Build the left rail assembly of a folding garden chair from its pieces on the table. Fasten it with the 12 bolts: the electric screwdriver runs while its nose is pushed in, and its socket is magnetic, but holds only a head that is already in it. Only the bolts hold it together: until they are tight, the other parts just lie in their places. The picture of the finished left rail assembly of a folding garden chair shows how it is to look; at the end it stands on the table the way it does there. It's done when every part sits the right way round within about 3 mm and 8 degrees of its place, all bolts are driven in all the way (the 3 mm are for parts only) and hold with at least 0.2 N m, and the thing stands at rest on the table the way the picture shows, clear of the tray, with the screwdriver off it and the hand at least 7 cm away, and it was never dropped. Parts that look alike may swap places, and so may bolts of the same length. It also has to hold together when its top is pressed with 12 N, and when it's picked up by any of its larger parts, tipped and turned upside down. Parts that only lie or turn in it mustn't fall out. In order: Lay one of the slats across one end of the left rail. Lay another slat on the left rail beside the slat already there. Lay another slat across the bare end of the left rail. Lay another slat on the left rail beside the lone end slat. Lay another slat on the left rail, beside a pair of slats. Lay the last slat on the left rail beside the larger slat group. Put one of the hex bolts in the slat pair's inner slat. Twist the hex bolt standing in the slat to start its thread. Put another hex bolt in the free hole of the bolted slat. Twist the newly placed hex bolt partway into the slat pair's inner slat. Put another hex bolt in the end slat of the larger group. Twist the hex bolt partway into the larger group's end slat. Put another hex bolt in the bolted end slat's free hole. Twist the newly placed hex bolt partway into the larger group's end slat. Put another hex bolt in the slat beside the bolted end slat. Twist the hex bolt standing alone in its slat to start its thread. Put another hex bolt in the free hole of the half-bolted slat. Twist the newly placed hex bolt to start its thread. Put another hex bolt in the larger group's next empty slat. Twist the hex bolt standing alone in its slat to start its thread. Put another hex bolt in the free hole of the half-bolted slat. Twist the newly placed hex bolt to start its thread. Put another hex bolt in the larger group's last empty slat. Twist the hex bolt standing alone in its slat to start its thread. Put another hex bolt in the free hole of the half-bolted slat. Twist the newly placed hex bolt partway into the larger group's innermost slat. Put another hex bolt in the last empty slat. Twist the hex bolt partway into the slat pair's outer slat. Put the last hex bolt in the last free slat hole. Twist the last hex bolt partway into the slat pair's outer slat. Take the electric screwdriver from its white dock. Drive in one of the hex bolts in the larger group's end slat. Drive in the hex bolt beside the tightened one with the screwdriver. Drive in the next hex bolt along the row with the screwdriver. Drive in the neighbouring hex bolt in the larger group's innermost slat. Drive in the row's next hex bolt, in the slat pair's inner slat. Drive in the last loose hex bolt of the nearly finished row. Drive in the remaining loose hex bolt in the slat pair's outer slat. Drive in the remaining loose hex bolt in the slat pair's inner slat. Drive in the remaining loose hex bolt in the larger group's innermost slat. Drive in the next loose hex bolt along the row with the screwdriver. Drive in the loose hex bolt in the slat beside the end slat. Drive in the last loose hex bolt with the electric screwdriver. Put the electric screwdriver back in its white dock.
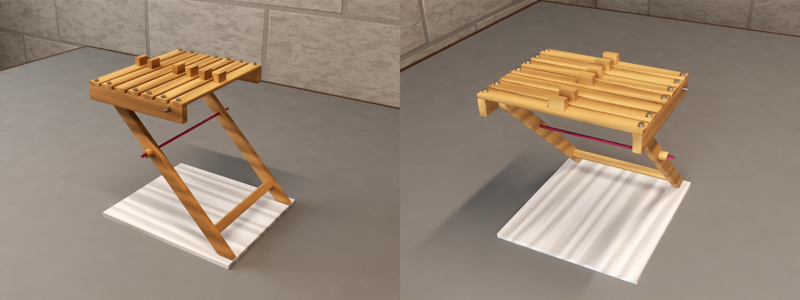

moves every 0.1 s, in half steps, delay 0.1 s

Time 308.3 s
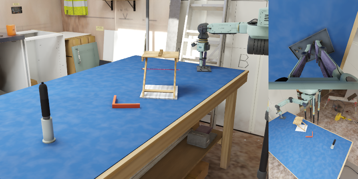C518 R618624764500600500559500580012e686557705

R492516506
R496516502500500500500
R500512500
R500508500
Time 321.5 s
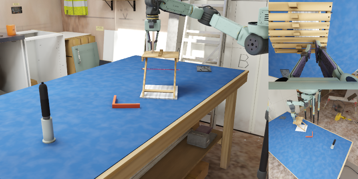C518 R525574659500600501401500515012e606536691

hold
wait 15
R500502500
R498504500
R498508502
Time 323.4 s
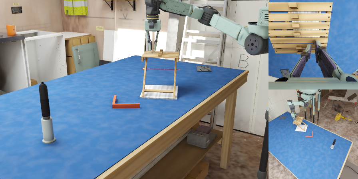C518 R525574659500600501401500516013e606536691

R496510502
R498512500
R498510500
R500506500
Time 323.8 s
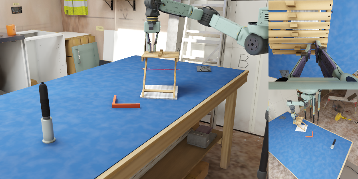C518 R525577659500600501401500516012e606537691

R500504500
R500504500
hold
R500504500500500498500
hold
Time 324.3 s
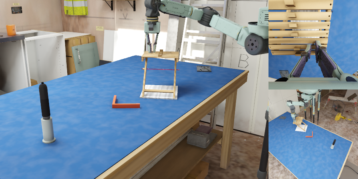C518 R525577659500600501401500516012e606538691

hold
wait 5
R500504500500500500488
hold
hold
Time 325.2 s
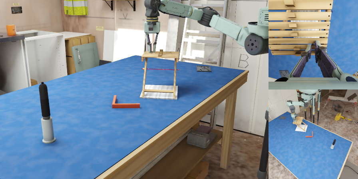C518 R525577659500600500401500516006e606538691

hold
hold
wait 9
R502500500
R502494500
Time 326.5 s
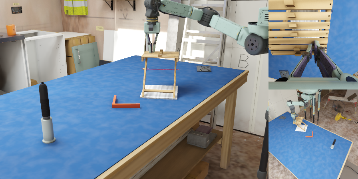C518 R525577659500600501401500516005e606538691

R500488500
R498484498
R500484498
R502486500
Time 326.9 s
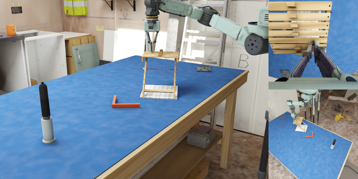C518 R525574659500600501401500516005e606536690

R508484500500498500500
R520480500500494500500
R536482498500488500500
R550490496500482500500
